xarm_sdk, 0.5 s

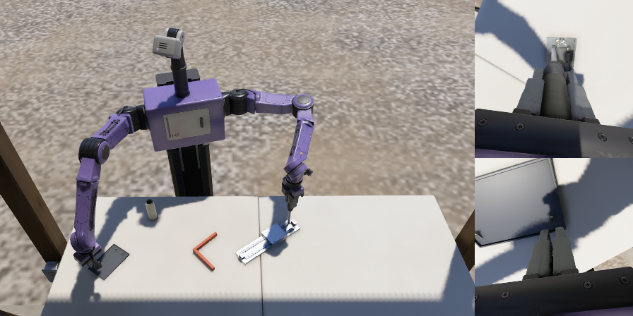R 498 -499 42, -16 -13 -98, 62 -78 0, 8. L 496 369 164, 0 0 -100, 98 21 0, 29. Base. Camera 1498 -99 1486, -70 16 -70, 24 97 -2
right.set_servo_cartesian([498.3, -499.4, 42.1, -179.8, 12.0, 38.7])
right.set_gripper_position(69)
left.set_servo_cartesian([495.6, 368.7, 163.7, 179.9, 0.0, 102.2])
left.set_gripper_position(264)
base.move(0.0, 0.0, 0.0)

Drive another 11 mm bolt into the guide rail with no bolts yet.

right.set_servo_cartesian([498.9, -499.1, 41.9, -179.8, 12.0, 38.7])
right.set_gripper_position(79)
left.set_servo_cartesian([495.4, 369.3, 158.5, 180.0, 0.1, 102.3])
left.set_gripper_position(2)
